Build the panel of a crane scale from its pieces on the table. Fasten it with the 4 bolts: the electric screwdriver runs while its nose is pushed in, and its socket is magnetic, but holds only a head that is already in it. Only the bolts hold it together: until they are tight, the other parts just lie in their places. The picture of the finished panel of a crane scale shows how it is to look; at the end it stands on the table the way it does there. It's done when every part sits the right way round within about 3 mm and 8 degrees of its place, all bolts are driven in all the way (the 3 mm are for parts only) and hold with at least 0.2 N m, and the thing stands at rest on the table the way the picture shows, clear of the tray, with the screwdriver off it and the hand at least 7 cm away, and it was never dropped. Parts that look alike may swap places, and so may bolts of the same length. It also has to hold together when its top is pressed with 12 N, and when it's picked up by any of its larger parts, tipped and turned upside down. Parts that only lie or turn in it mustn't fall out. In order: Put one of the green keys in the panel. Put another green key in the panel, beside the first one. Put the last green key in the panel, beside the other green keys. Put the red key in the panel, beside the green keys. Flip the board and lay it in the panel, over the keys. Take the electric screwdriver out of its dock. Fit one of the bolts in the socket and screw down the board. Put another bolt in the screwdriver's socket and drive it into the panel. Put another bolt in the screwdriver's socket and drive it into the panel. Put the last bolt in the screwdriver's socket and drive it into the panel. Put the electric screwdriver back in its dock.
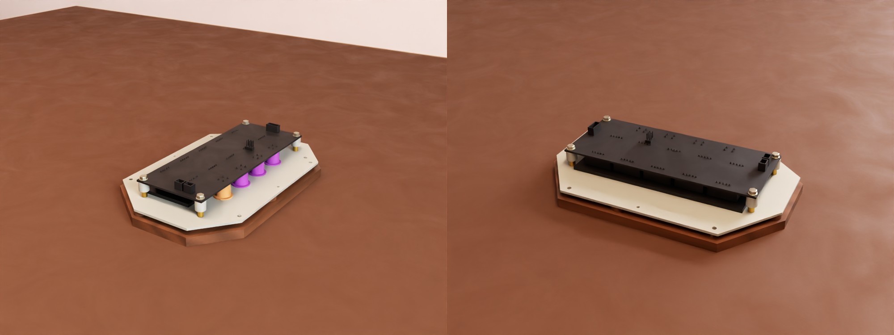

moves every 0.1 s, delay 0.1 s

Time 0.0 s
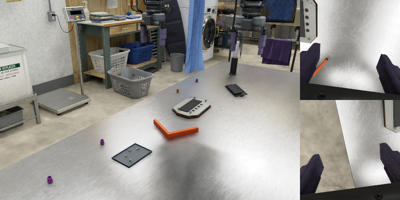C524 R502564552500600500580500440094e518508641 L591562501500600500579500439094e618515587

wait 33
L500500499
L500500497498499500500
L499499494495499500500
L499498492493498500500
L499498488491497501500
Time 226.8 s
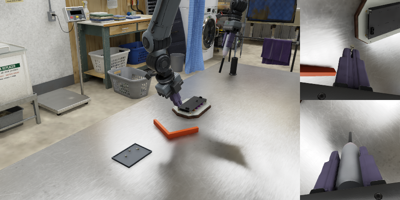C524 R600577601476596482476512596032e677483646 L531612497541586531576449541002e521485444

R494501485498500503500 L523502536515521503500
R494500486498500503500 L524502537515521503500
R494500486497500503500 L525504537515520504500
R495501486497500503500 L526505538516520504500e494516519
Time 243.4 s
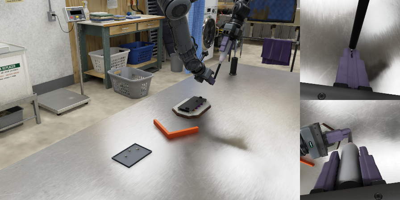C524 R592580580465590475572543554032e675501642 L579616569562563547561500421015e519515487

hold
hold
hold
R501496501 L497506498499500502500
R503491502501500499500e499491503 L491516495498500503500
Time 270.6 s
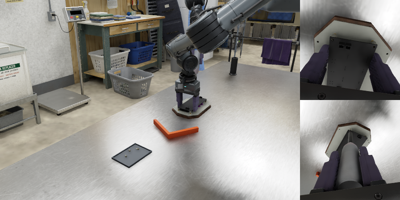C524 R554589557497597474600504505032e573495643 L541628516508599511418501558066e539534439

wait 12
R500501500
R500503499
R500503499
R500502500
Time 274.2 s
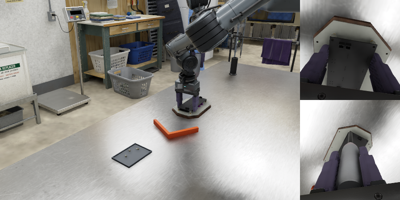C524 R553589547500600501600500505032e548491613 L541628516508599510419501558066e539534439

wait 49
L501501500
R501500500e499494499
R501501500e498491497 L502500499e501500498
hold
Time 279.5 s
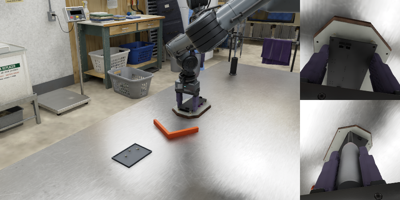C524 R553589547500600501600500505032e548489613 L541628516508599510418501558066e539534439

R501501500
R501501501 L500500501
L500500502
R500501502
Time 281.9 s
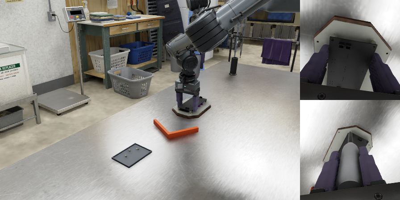C524 R553591547500600501600500505032e547488612 L541628516508599510419501558066e539534440

hold
hold
R501505500
hold
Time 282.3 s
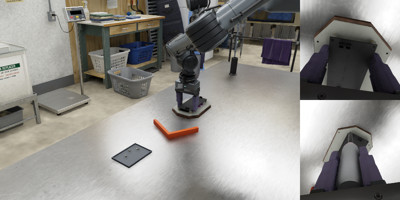C524 R553591547500600501600500505032e547488612 L541628516508599510419501558066e539534440

hold
hold
hold
hold
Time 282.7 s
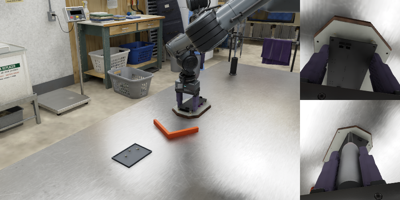C524 R553591547500600501600500505032e547488612 L541628516508599510419501558066e539534440

hold
hold
hold
R500504500
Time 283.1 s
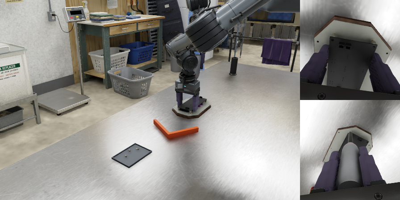C524 R553591547500600501600500505032e547488612 L541627516508599510419501558066e539534439

R500505500
hold
hold
hold
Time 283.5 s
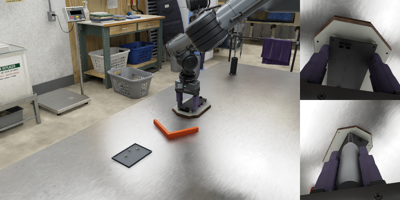C524 R553591547500600501600500505032e547489612 L541627516508599510419501558066e539534440

hold
hold
hold
hold
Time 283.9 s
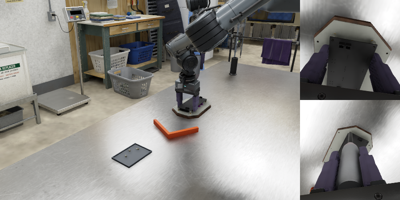C524 R553592547500600501600500505032e547489612 L541628516508599510419501558066e539534440

R500504501
hold
R500504501
hold
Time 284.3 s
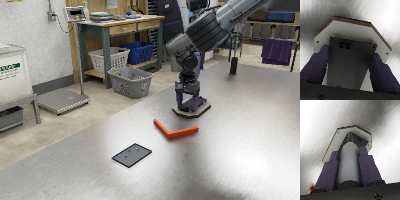C524 R553592547500600500600500505032e548489612 L541628516508599510419501558066e539534440

hold
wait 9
R500500501
R500492501
R500486501
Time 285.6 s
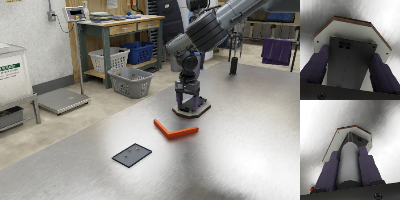C524 R553590547500600501600500505032e548488612 L541628516508599511419501558066e539534440

R500484500
R499487499
R500493499
R500498500 L500500500
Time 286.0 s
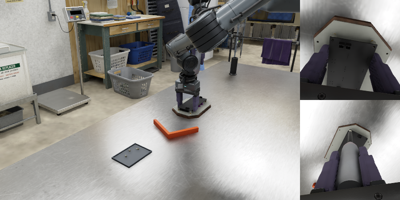C524 R553585547500600500600500505032e548485613 L541628516508599510418501558066e539534440

hold
hold
hold
hold
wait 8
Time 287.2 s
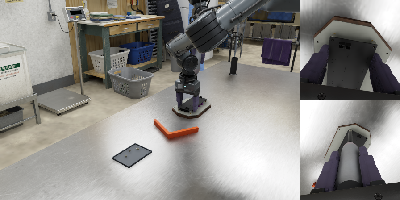C524 R553585547500600500600500505032e548485613 L541628516508599510418501558066e539534440

hold
R500499500
hold
hold
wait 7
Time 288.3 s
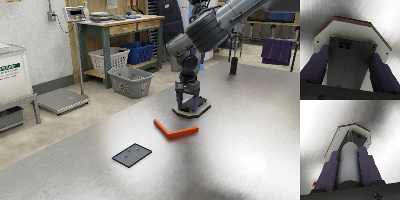C524 R553585547500600500600500505032e548485613 L541628516508599510418501558066e539534440

L500500500501500500500
hold
hold
hold
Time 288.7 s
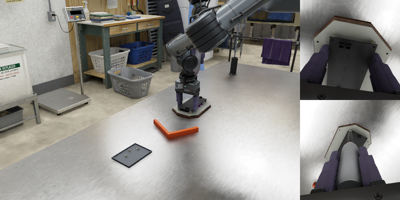C524 R553585547500600500600500505032e548485613 L541628516508599511418501558066e539534439

hold
hold
hold
hold
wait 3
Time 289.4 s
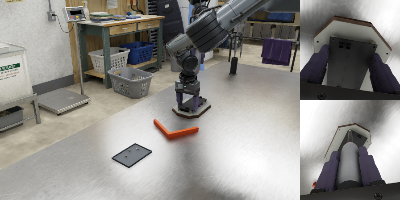C524 R553585547500600500600500505032e548485613 L541628516508599511418501558066e539534439

hold
hold
hold
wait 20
L500500500500500500514
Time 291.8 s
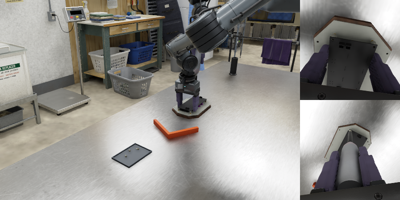C524 R553585547500600500600500505032e548485613 L541628516509599511418501558066e539534439

hold
hold
hold
hold
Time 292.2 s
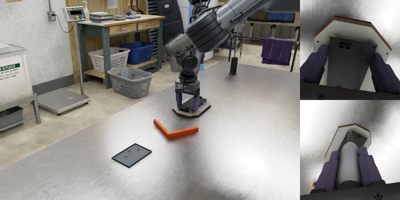C524 R553585547500600500600500505032e548485613 L541628516509599511418501558080e539534439

hold
L500496500
L499485498
L497476496500498501500
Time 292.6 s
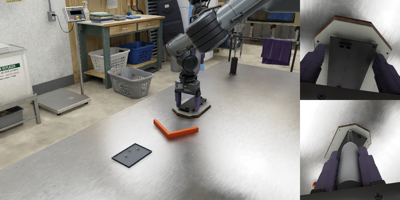C524 R553585547500600500600500505032e548485613 L541626516509599511418501558080e538533438

L494474493499494501500
L491476489499489500500
L486479482500485500500
L482484476500483501460e498483476
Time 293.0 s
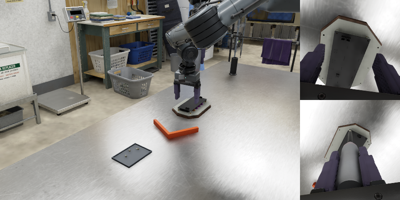C524 R553585547500600500600500505032e548485613 L537614511505599511410500544080e537528432

L478489472499483501460
L477492471499483501460
L477494470500483501500
L477495468500483501460
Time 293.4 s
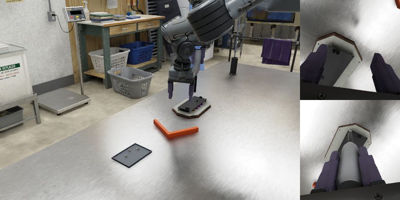C524 R553585547500600500600500505032e548485613 L529610499501599511403499522059e539522420

L476496467501483501460
L475497468501483501469
L475498468501483501500
L475500469501482501500
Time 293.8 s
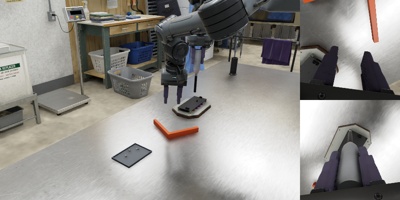C524 R553585547500600500600500505032e548485613 L517608483496599512400497493040e544519409

L475501467501482501500
L475502467501483501500
L475504468501483501500e509492485
L476505469502483501500
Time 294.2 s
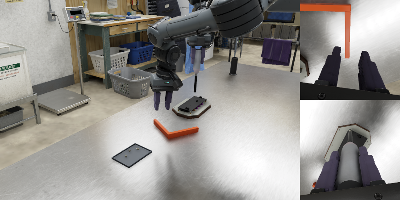C524 R553585547500600500600500505032e548485613 L506610468492599512406496466010e549516401

L477505469502483501500
L478507468502483501500
L478507469503483501500
L479509470503483501500
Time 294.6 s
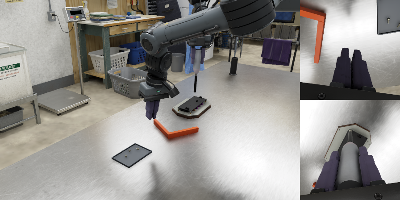C524 R553585547500600500600500505032e548485613 L498612456488598513416497445007e553515397

L480512473503483501500
L483515477503483501500
L485517482503484501500
L489520487502487501500
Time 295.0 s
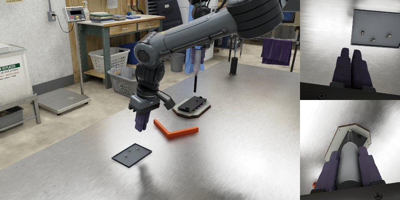C524 R553585547500600500600500505032e548484613 L489619444483598514436499423007e555518396

L494520494501492501500
L498517499501496500500
L499510501
hold
